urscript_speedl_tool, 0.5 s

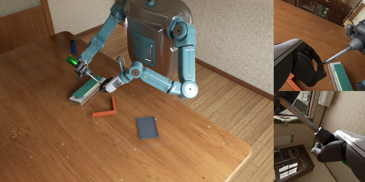R -318 796 1060, -38 18 -91, 51 -78 -37, 0, tips 35 64 103, 20 38 67, 5 38 66. L -194 878 1092, -64 50 58, 47 -35 81, 0, tips 18 -39 106, 20 -51 108, 7 -45 63. Base. Camera 1044, -1 64 77, 100 1 0

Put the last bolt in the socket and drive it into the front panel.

speedl(in_tool([0.000, 0.000, 0.000, 0.00, 0.00, 0.00]), a=5) # right
rq_move(255) # right
set_thumb([0.000, 0.000, 0.000]) # right
set_index([0.000, 0.000, 0.000]) # right
set_middle([0.000, 0.000, 0.000]) # right
speedl(in_tool([0.004, 0.000, 0.003, 0.00, 0.00, 0.00]), a=5) # left
rq_move(255) # left
set_thumb([0.000, 0.000, 0.000]) # left
set_index([0.000, 0.000, 0.000]) # left
set_middle([0.000, 0.000, 0.000]) # left
set_base([0.000, 0.000, 0.000])
